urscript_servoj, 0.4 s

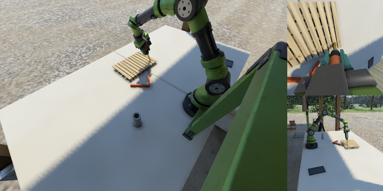R joints -14 36 -18 84 -39 74 -11, 480 -83 895, -1 -45 -89, -3 -89 45, 33. Camera 29 445 1297, 40 -44 -80, -74 -67 0
servoj([-0.2471, 0.6223, -0.3178, 1.4744, -0.6745, 1.2968, -0.1930])
rq_move(165)

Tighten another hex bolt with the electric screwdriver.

servoj([-0.1421, 0.5738, -0.2673, 1.4514, -0.5670, 1.3211, -0.3310])
rq_move(192)
